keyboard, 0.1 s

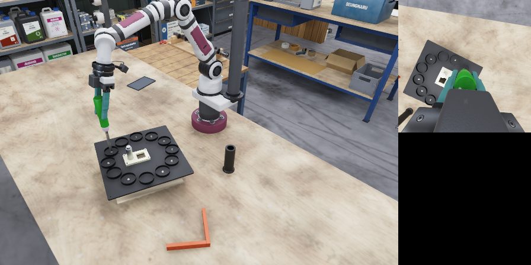R -332 544 813, -19 96 -21, -72 1 70, 34. Camera 810, 0 61 79, 100 -1 0

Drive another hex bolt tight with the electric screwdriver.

> x10
